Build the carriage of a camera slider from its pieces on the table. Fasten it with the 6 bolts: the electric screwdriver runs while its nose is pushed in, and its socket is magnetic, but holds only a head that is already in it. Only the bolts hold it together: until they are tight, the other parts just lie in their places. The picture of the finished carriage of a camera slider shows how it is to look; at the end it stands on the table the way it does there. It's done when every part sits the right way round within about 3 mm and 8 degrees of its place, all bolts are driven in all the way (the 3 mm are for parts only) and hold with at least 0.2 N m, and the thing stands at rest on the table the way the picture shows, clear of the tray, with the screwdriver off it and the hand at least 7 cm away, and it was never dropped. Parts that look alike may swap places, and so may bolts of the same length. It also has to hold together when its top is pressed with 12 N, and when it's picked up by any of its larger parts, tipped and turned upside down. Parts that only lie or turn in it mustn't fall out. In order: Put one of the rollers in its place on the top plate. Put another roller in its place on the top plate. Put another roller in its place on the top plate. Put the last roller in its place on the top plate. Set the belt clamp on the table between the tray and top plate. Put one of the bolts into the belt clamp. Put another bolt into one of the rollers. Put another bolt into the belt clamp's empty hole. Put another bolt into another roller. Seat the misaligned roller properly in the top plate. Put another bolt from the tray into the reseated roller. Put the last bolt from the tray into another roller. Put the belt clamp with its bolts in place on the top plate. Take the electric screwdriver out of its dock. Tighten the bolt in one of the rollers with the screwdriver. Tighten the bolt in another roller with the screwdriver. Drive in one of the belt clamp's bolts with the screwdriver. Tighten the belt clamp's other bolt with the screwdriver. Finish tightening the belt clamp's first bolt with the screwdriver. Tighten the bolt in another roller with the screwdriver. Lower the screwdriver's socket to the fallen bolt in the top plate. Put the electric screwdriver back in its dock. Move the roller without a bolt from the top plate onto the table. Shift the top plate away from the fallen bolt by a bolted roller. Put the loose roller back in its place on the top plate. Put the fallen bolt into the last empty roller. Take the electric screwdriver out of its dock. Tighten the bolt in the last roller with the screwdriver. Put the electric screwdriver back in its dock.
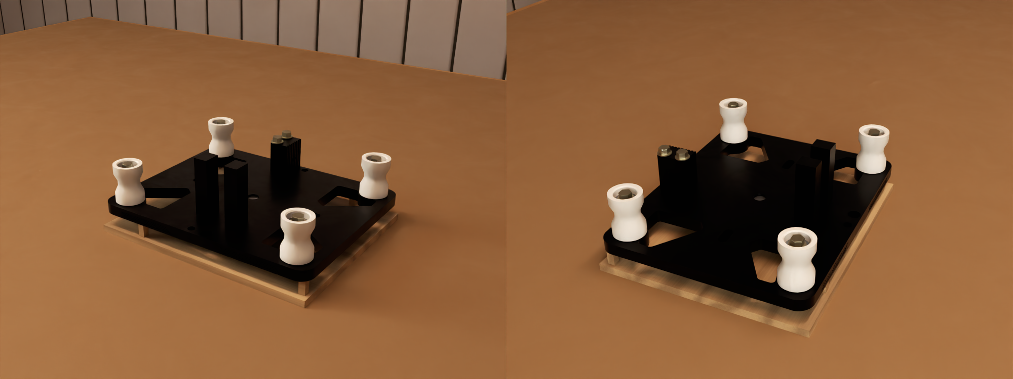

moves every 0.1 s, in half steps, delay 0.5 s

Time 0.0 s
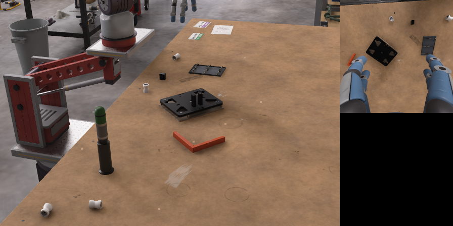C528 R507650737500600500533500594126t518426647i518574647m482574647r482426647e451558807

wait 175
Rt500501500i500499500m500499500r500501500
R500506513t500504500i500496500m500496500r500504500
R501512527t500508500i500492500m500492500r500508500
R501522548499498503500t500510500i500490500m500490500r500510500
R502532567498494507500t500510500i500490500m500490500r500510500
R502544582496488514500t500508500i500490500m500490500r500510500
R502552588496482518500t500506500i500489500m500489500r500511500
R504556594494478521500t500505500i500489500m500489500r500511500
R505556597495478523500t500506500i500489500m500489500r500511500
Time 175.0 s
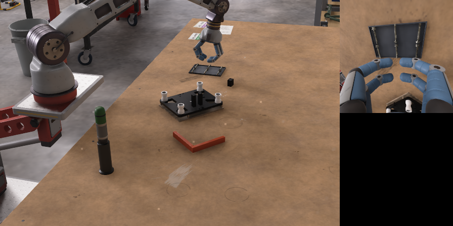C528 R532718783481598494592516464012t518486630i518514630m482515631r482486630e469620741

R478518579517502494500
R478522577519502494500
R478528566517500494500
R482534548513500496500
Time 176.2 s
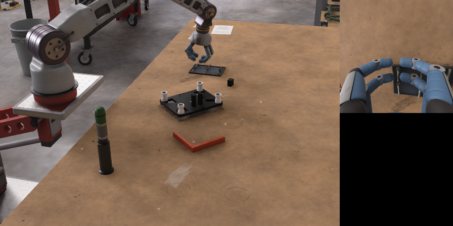C528 R524729810488598514592516466012t518486630i518514630m482515631r482486630e465624750

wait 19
R500502500
R501510497
R501518497500502500500
R501520497
R500516500t500503500i500498500m500497499r500502500
R499510498t500506500i500495500m500495499r500505500
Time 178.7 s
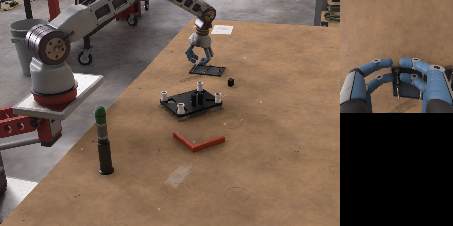C528 R524731810488598514592516466012t518486630i518514630m482515631r482486630e465625750

Rm500496500
Rt500504500i500495500m500497501r500504500
R500504500t500503500i500495500m500497501r500504501
Rt500503500i500495500m500497501r500504500
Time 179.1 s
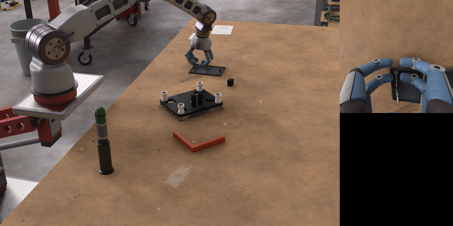C528 R524734810488598514592517465012t518486630i518514630m482514630r482486630e465626750

Rt500503500i500496500m500497501r500500501
Rt500500499i500499499m500499500r500502499
Rt500501498i500496497m500497498r500505497
Rm500497498
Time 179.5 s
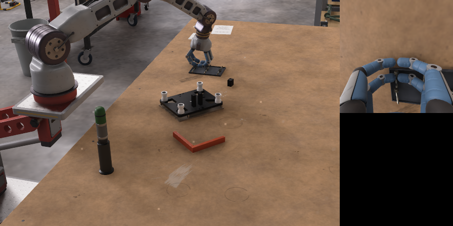C528 R524734809488598514592516465000t518492630i518508630m482509629r482491630e465626750

hold
hold
hold
hold
R499500498
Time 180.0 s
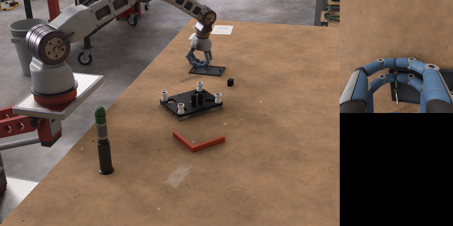C528 R524734809488598514592516465000t518493630i518506630m482508629r482492630e465627750

R499498498
R500496500
R501496502t500502499i500496498m500496498
R501494502i500495497m500495497r500505497
R500494500t500503498m500494497r500506497
R500492500t500504498i500494496r500507496
R500492500i500494496m500493496
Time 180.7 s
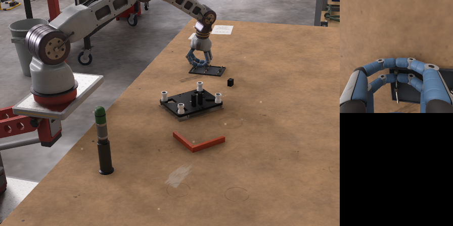C528 R524734809488598514592516465000t518493630i518506630m482508629r482493630e465626750

R500490500t500504497i500493495m500492495r500508495
R501486497t500505497i500492495m500491495r500509495
R502478499i500491495r500510494
R505468496504500499500i500491494m500490494
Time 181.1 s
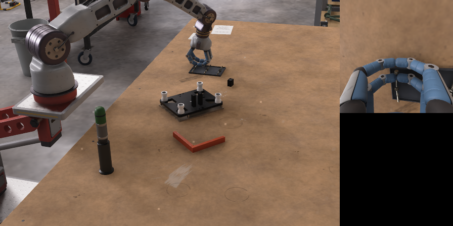C528 R524733809488598514592516465000t518493629i518505629m482508629r482493630e465625750

R508456491509498497500t500506496i500490494m500489493r500511493
R514452478520498496500
R521458470529496492500
R525468462535496490500
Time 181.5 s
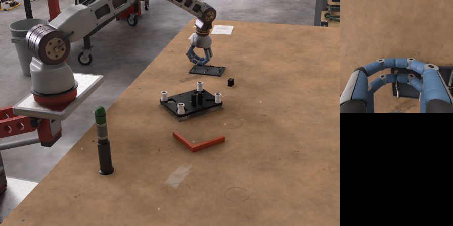C528 R524730809488598514592516465000t518494629i518505629m482508629r482493630e465624749

R525474460537496490500
R526476458539496491500
R525478456539496491500
R526480453537496490500
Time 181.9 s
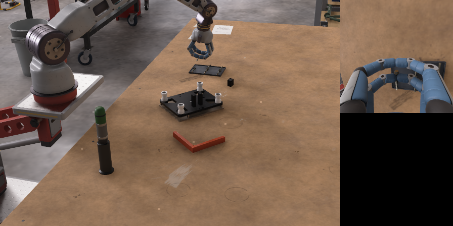C528 R527721806491596526593517469000t518494629i518505629m482508629r482493630e464613743

R526482453537494490500
R526484451537494490500
R525488449539496489500
R525486449539496489500
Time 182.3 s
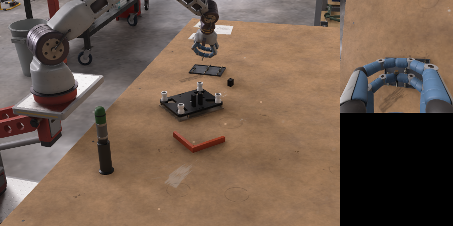C528 R532715798496586551595519476000t518494629i518505629m482508629r482493630e466605731

R528490451539494489500
R528490451537494490500r500511493
R528490451537496490500
R526490451539496489500
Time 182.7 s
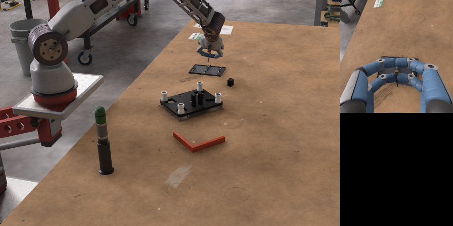C528 R537711789500571571597516484000t518494629i518505629m482508629r482493630e471604720

R526494451539496489500
R527498449539496489500
R528502446539494489500
R528506444537494490500
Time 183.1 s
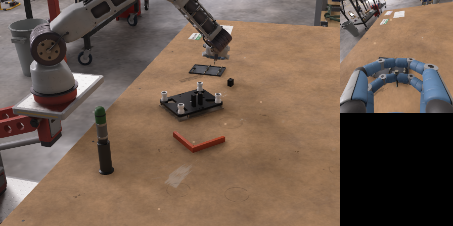C528 R543708779501550587599512491000t518494629i518505629m482508629r482493630e477610709

R528508444537496492500
R527512449533496491500
R524524454523496494500
R519528468514498497500
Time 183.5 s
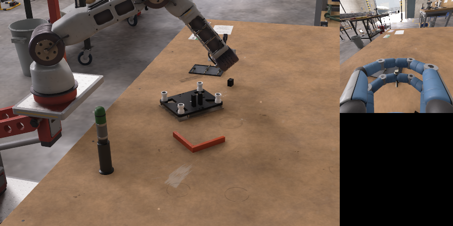C528 R548707769501524597600506497000t518494629i518505629m482508629r482493630e484622700

R509530484
R504522499
hold
hold
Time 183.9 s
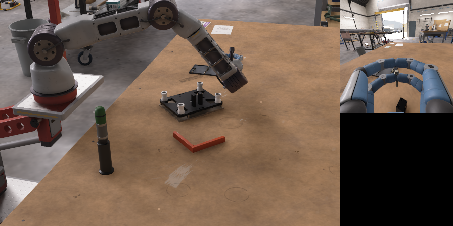C528 R554709758499503600600501501000t518494629i518505629m482508629r482493630e489639693

hold
hold
hold
hold
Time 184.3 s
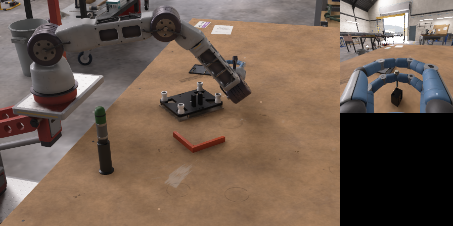C528 R555713756499500600600500501000t518494629i518505629m482508629r482493630e490645691

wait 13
R500502500
R500506500t500505497i500491495m500490494r500510494
R500510500i500492495
R500510500m500491495r500509494
R500506500
hold
Rr500509494
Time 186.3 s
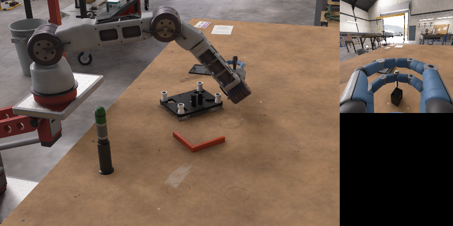C528 R555714756499500600600501501000t518494629i518505629m482508629r482493630e490646691

Ri500493496r500509495
hold
Rr500508495
Rt500504498
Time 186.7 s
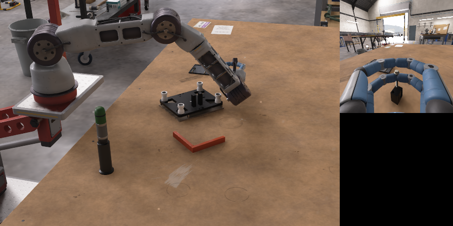C528 R555715756499500600600501501000t518494629i518505629m482508629r482493630e491647691

hold
hold
hold
hold
R498502501
hold
R500500500
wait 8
R500502500
R497506499
hold
hold
hold
hold
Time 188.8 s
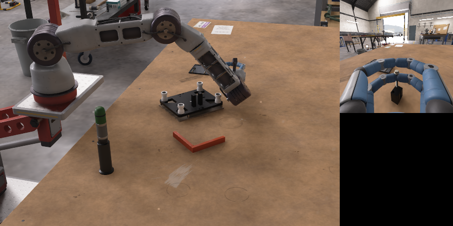C528 R555715756499500600600501501000t518494629i518505629m482508629r482493630e491647691

hold
hold
hold
hold
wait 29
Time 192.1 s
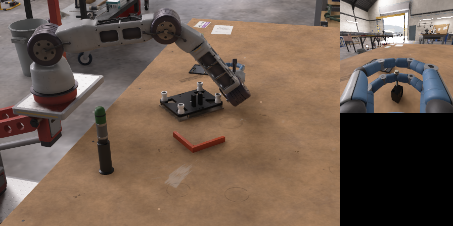C528 R555716756499500600600501501000t518494629i518505629m482508629r482493630e491647691

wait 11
R500502500m500492496
R500510500t500503498i500495497m500493497r500506496
R500516500m500494497r500506497
R500518500t500502499i500496498m500495497r500505497
R500514500r500505497
R500508500t500501499i500498499m500497498r500503498
R501502497t500499500i500502500m500499500r500500499
Rt500496501i500506501m500503501r500496501
Rr500496501
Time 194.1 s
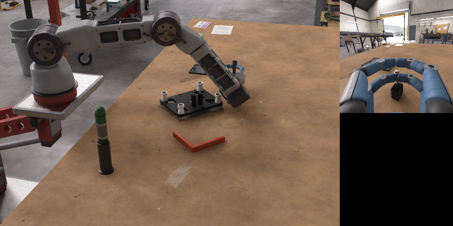C528 R555719756499500600600501501000t518493629i518505629m482508630r482493630e491650691

Rm500504501r500496501
R500502500m500502500
Rt500498500i500502500m500502500r500498500
Ri500502500
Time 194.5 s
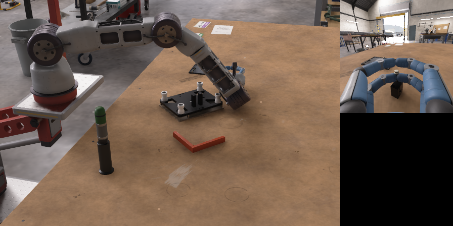C528 R555720756499500600600501501000t518492630i518507630m482508630r482492630e491651691

Rr500499500
Rt500499500m500501500r500499500
Rt500498500i500502500m500502500r500498500
Rr500498500
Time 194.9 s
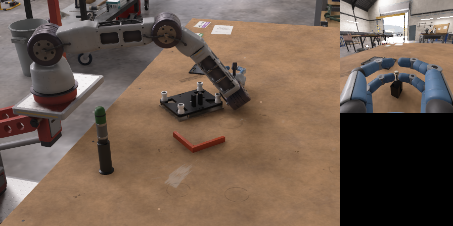C528 R555720756499500600600501501006t518489630i518511630m482512630r482488631e491651691

hold
Rt500499500i500501500m500501500r500499500
R500498500t500498500i500502500m500503500r500498500
R498492501i500502500r500498500
R494470508496500501500i500502500m500502500
R487452519492500501500
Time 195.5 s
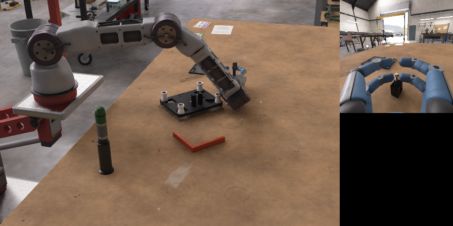C528 R555720756499500600600501501012t518486630i518514631m482514630r482486631e491651691

R477458533480502503500
R470484542470502506500
R467496541465502508500
R470504537461502511500t500502500i500498500m500498500r500502500
R470502537461504509500i500497499m500497499r500503499
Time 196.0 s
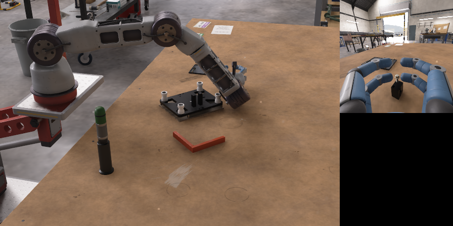C528 R554716757499502600600501501016t518484630i518516631m482517631r482484631e490643692

R471504539461504509500t500504498i500495497m500495497r500506497
R469504540461502509500t500500501i500499500m500499500r500501500
R469506540461502509500t500499501r500499501
R469504540461502509500
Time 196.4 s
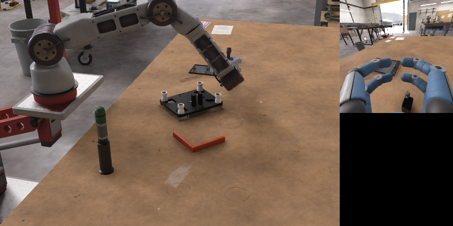C528 R548713764500522597600505499016t518484630i518516631m482517631r482484631e486626698

R469504538461502509500
R469506540461502509500
R469508540461502509500
R471510539461504509500
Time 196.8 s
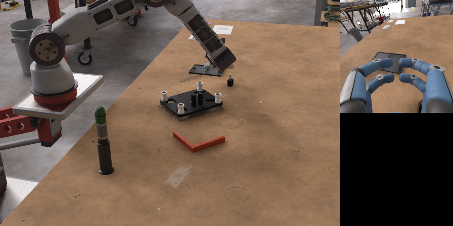C528 R542715772500548588599511494010t518487630i518513629m482513629r482488630e479613707

R471510539461504509500
R469510538461502509500
R468512536461502509500
R469514534461504509500
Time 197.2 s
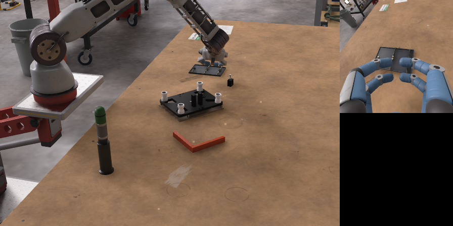C528 R536717780498570572598515489013t518485631i518514630m482514630r482486631e472606717

R472516535461504509500
R472518537461504509500
R470522536463504508500
R469528534470502506500
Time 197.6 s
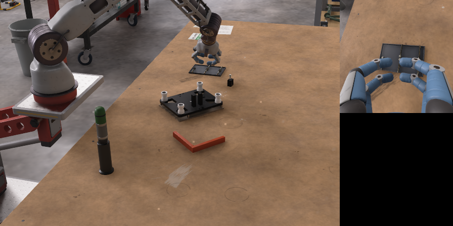C528 R529719787494586550597517483013t518485631i518514630m482514630r482486631e467604727

R474532528479502505500
R483532518489500504500
R494528508496500501500
R500518500
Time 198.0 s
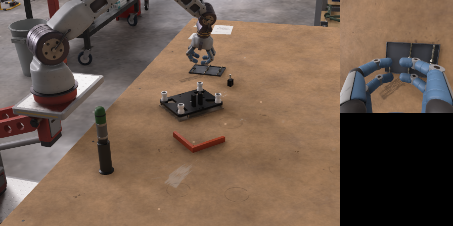C528 R523723794489596525595517475013t518485631i518514630m482514630r482486631e464608739

hold
R500500500500500500500
hold
hold
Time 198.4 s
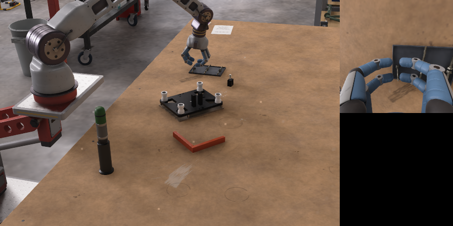C528 R519729798486598513595517473013t518485631i518514630m482514630r482486631e463615745

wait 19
R500504500
R502512499500498500500
R502518499500496500500
R502518499
R502514499t500503499i500498500m500498500r500503499
R502508499t500506500i500495501m500496501r500505500
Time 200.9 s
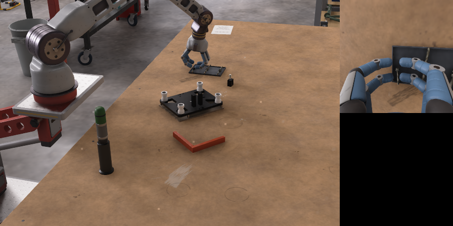C528 R519731798487598513595516472013t518485631i518514630m482514630r482486631e464615745

Ri500495500m500496501
Rt500504500i500495500m500497502r500504501
Rt500504500i500494500m500497502r500505501
Rt500504500i500495500m500499501r500500501
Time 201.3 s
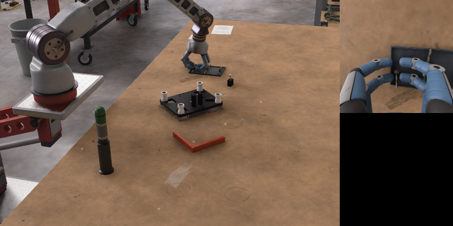C528 R519734798486598512595516474013t518485631i518514630m482514630r482486630e465617745

Rt500504500i500496500m500502501r500499500
Rt500500499i500498498m500498500r500503498
Rt500502497i500495496m500495498r500507497
Rt500503496i500493495m500493497r500508496
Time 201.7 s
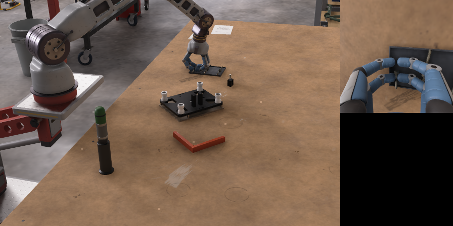C528 R520734798487598512595516474001t518491631i518509631m482509629r482491631e465618745

Rr500508496
hold
hold
Rt500505497i500491494m500491495r500511494
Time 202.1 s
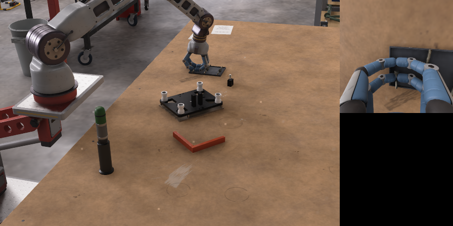C528 R519734798487598512595516474000t518493631i518506631m482508629r482492630e465618745

R498500501t500507496i500489493m500488494r500513492
R500498500i500489493
R500496500t500505496i500491494m500490495r500511493
R500496500t500505496r500510494
R499494498t500506496i500490493m500489493r500511493
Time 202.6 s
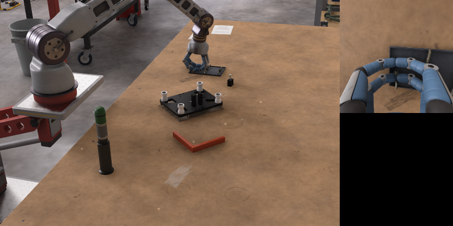C528 R519734798487598512595516474000t518494630i518505630m482508629r482493630e465618745

R499494498i500489493m500488493r500512493
R497494499
R498492501
R501490502t500505497i500492495m500491495r500509495
